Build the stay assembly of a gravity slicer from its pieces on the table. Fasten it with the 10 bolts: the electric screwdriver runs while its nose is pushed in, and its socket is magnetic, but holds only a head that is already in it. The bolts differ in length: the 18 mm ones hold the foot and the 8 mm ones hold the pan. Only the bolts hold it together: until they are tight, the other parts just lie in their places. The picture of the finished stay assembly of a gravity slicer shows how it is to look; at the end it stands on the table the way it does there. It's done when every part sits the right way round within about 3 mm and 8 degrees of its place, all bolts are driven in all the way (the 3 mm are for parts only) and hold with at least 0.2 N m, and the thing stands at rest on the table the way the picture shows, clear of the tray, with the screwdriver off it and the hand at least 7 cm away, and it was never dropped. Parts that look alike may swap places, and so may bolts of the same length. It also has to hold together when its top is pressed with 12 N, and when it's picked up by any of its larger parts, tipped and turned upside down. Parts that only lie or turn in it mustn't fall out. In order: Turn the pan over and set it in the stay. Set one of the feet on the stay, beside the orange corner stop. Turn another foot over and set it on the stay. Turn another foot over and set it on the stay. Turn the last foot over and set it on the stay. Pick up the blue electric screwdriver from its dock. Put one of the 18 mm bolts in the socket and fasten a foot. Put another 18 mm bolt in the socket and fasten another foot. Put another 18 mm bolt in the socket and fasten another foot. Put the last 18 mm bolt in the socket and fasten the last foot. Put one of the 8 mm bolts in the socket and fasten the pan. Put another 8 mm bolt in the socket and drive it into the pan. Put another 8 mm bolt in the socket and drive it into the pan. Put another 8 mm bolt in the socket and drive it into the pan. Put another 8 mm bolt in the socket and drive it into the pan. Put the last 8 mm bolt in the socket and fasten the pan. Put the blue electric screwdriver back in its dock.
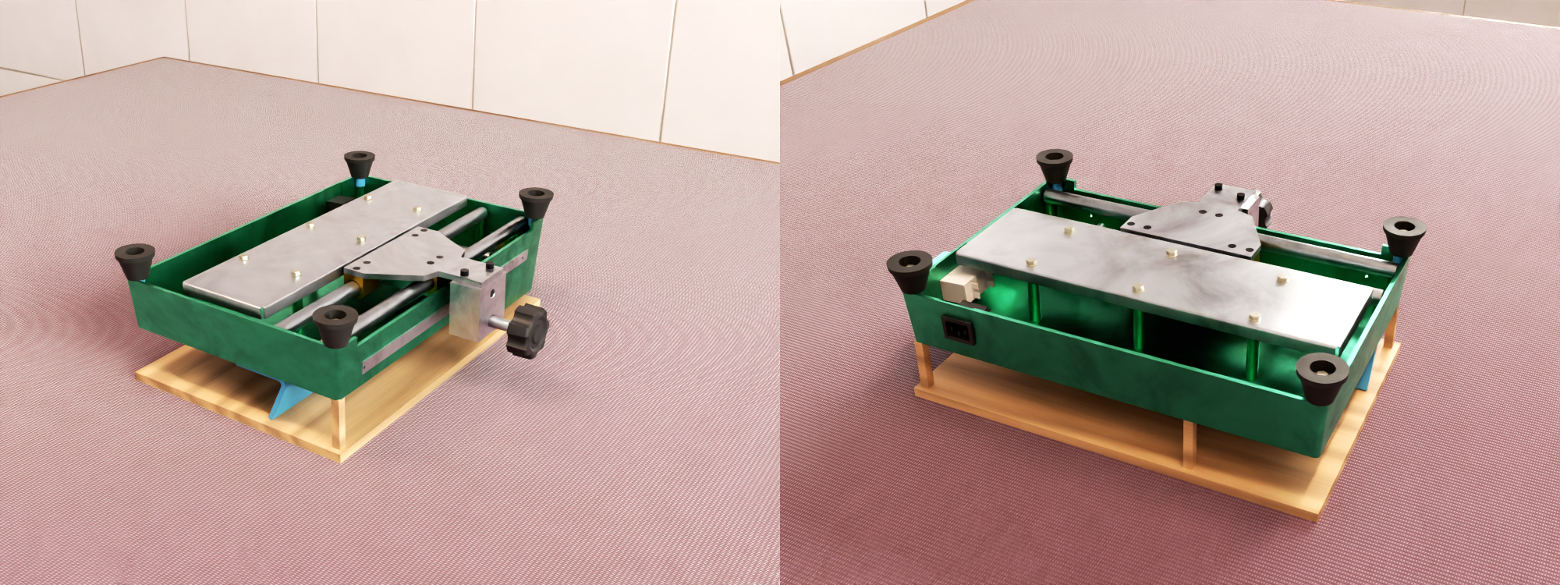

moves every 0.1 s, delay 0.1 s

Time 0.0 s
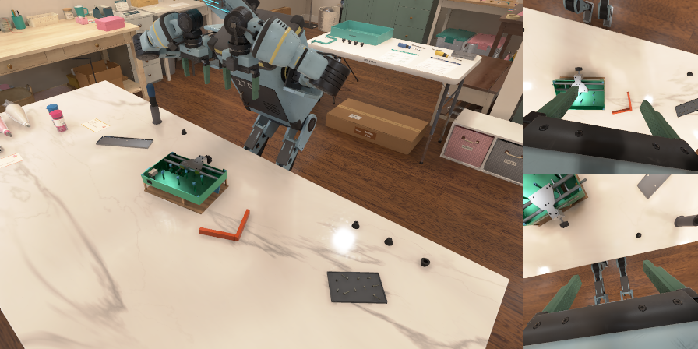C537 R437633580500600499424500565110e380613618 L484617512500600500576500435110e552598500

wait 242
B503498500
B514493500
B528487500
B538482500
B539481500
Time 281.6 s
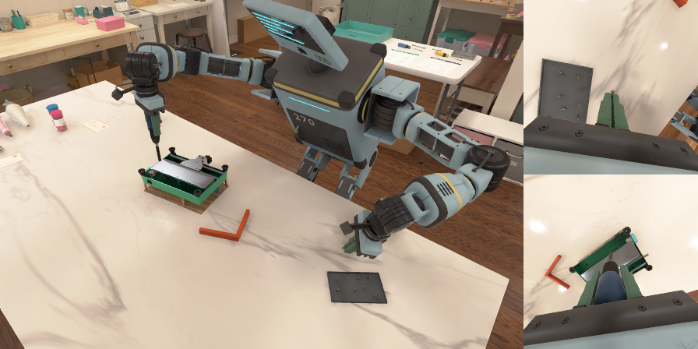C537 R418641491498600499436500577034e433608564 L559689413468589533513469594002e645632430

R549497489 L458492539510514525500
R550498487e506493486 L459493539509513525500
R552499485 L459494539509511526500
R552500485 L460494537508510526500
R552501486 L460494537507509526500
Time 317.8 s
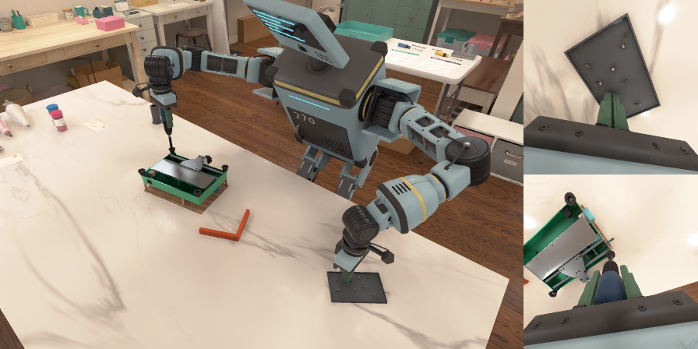C537 R414657532499600499436500577034e430621605 L560706398500600500433500425002e628622424

hold
hold
hold
hold
R500504499
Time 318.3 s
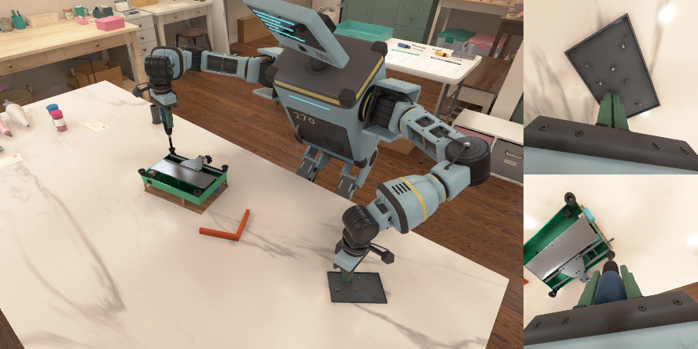C537 R414658532499600499436500577034e430621606 L560706398500600500433500425002e628622424

hold
hold
hold
R500504500
hold
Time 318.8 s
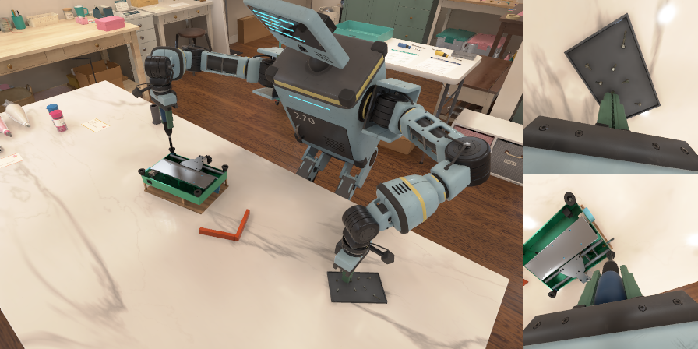C537 R414658532499600499436500577034e430621605 L560706398500600500433500425002e628622424

hold
hold
R500503500500501500500
hold
hold
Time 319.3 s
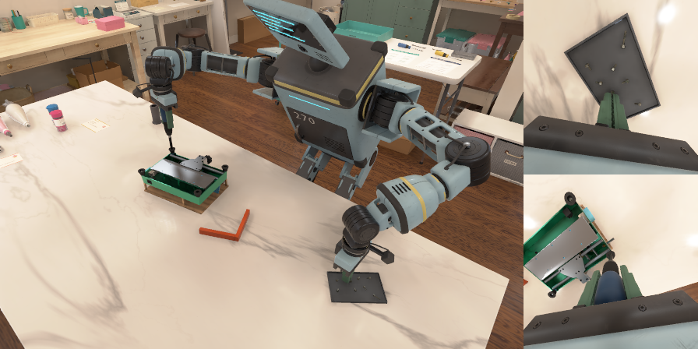C537 R414658532498600499436500577034e430621606 L560706398500600500433500425002e628622424

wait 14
R500502500 L500499500
R500496500 L500495499
R500487500 L500486500501501501500
R500475501 L500474501502505502500
R505464498e500485493 L500468503503511504500
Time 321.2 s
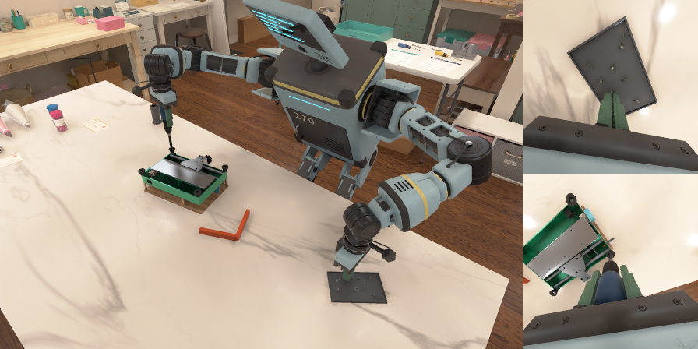C537 R414655532499600499436500577034e430620605 L561702398500600501432500426002e629621424

R518464488 L498473507505519506500
R529472478 L494481511507524509500
R536486474 L490490515507526511500
R539495472e500490476 L486492518506527512500
R541498471e502484475 L485492520505527513500e503504501
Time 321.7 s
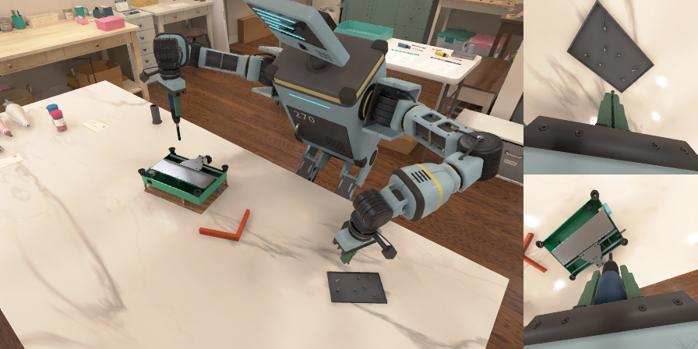C537 R428641523498600499436500577034e429613596 L557690404487598514409493459002e634619426

R542496471e503482473 L485492520504526514500
R542495470 L485492520503525515500
R542499470 L486497521503525516500
R542500470e506490465 L486497520502525517500
R542500470 L486496520501524517500
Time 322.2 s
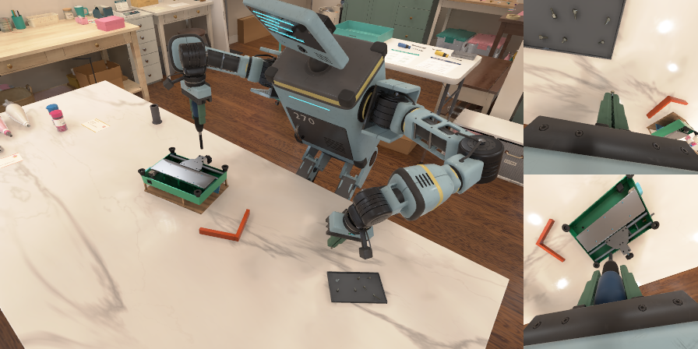C537 R451640506499600499436500577034e430606580 L549687416471591531405468505002e636622426

R541499470 L486496521500523518500
R541499470e514490461 L486496521499523519500
R541499471 L486497519499522520500
R541498472 L486497518499522520500
R542497471 L485496518497521521500
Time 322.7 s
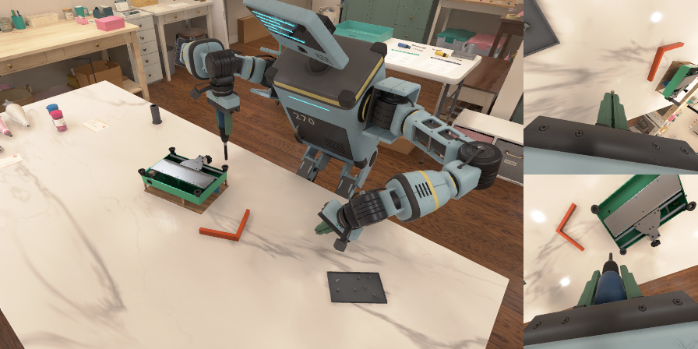C537 R474640490499600500436500577034e437601558 L542685427458578546433439542002e637627426

R542497470e525490462 L485496519497519522500
R542498468 L485496519496519523500
R540500470 L484497519495518524500
R536501475499500500500 L483498518495517524500
R529500482 L483497518495516525500
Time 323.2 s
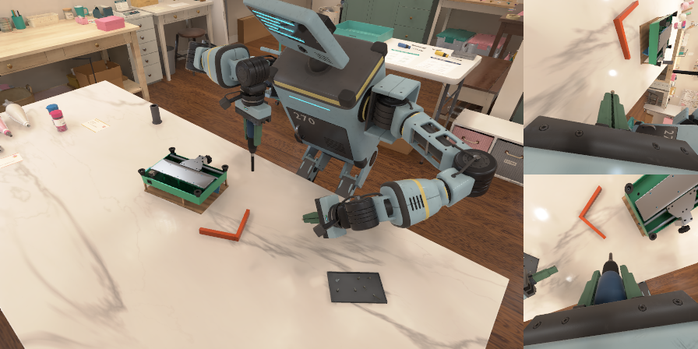C537 R496640473499600500436499577034e451597537 L533683438447561558483425564002e635632426

R518499489 L484497518494514525500
R510499494 L483497519493513526500e494513499
R504499497e504497498 L482497519493512527500
L481496519492511527500
L481496518492510527500
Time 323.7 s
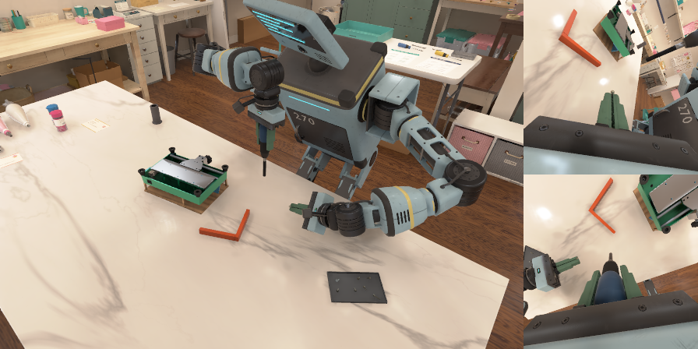C537 R503640468499600499436500577034e458596530 L524681448438540567535438570002e632640426

L481497518492509527500
L481498518492509527500
L481499519492508527500
L481499520492506528500
L480499521492504526500
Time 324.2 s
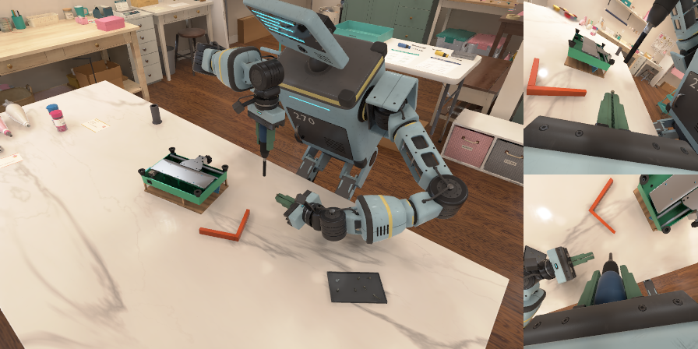C537 R503640469499600499436500577034e458596530 L513680458434517573570476568002e625653427

L477498523494502519500
L478498523496501511500e481513502
L484499518
L491499510500500501500
L497500504
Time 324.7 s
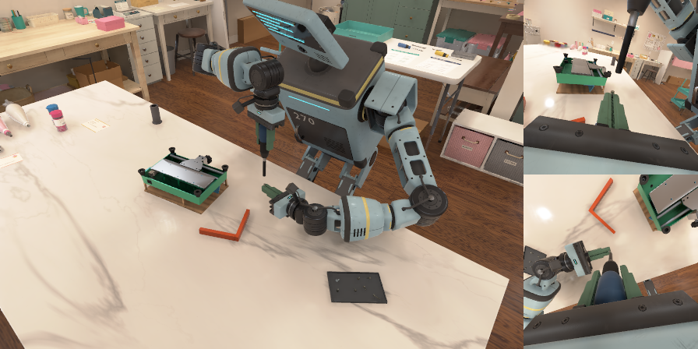C537 R503640469499600499436500577034e458596530 L503679469434507575575500566002e616663429

hold
hold
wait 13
R500500500
R500501500
R500504500
